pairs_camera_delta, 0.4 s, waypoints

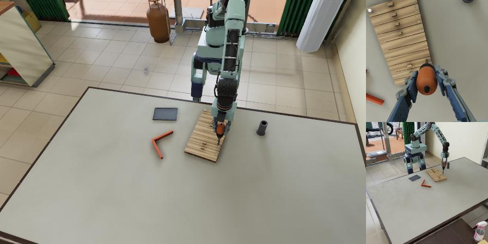R 178 37 1014, 6 59 80, 93 26 -26, 37. Base. Camera 1025, -8 -60 -80

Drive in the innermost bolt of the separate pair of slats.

position x=-6 y=+9 z=-1 rotation rx=-0.9 ry=+1.5 rz=-1.0 grip=-10 | base forward=+0 left=+0 turn_left=+0.0
